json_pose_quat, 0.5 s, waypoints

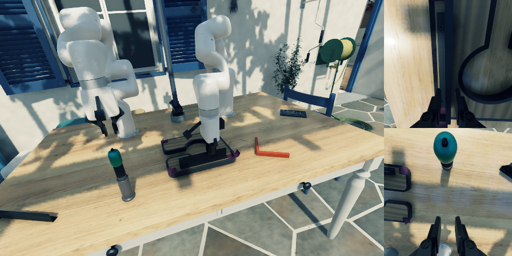R 450 -331 227, 0 0 -100, 10 -99 0, 25. L 517 32 84, 3 0 -100, -100 2 -3, 23. Camera 1072 -184 487, -86 22 -46, 29 95 -8
{"right": {"position": [0.450, -0.331, 0.227], "rotation": [0.002, -0.999, -0.052, -0.001], "gripper": 0.025}, "left": {"position": [0.517, 0.032, 0.084], "rotation": [0.011, -0.702, 0.712, -0.009], "gripper": 0.023}}

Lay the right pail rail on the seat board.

{"right": {"position": [0.481, -0.435, 0.187], "rotation": [0.002, -0.977, -0.213, -0.001]}, "left": {"position": [0.493, 0.091, 0.124], "rotation": [0.008, -0.787, 0.617, -0.008], "gripper": 0.008}}
